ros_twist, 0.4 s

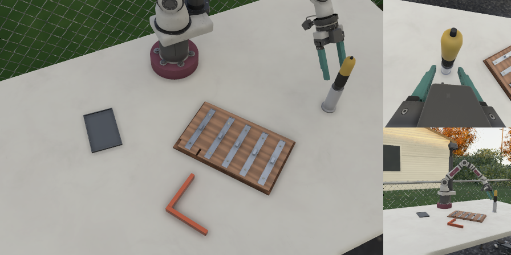R 369 380 141, 62 3 -79, 6 -100 1, 55. Camera 942 -368 1071, -51 23 -83, 42 91 0

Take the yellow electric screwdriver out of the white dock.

twist: {linear: {x: 0.069, y: 0.004, z: -0.013}, angular: {x: 0.01, y: 0.00, z: 0.01}}
gripper: {position: 0.049}
